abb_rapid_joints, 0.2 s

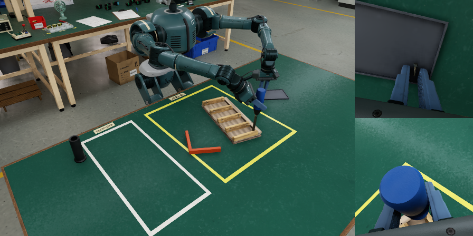R joints 97 20 -105 46 -46 42 -40, 730 -91 930, 50 59 -63, 76 -64 0, 35. L joints 92 43 -103 86 -88 78 7, 519 238 775, 0 0 -100, -59 -81 0, 14. Torso joints 266. Base. Camera 1223 -915 1535, -63 49 -60, 62 78 -1
T_ROB_R: MoveAbsJ [97.5,20.4,-104.8,45.7,-46.2,42.5,-40.2], vmax, fine, tool0;
T_ROB_R: g_MoveTo 35.1;
T_ROB_L: MoveAbsJ [91.7,42.5,-103.3,86.0,-87.8,77.9,6.7], vmax, fine, tool0;
T_ROB_L: g_MoveTo 14.2;
Set_torso [266.4];
Set_base [0.0,0.0,0.0];

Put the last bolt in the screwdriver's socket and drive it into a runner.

T_ROB_R: MoveAbsJ [96.9,20.1,-104.8,45.3,-46.2,42.4,-40.6], vmax, fine, tool0;
T_ROB_R: g_MoveTo 1.5;
T_ROB_L: MoveAbsJ [91.6,42.5,-103.3,86.0,-87.9,77.8,6.7], vmax, fine, tool0;
T_ROB_L: g_MoveTo 0.2;
Set_base [0.0,-0.1,0.0];
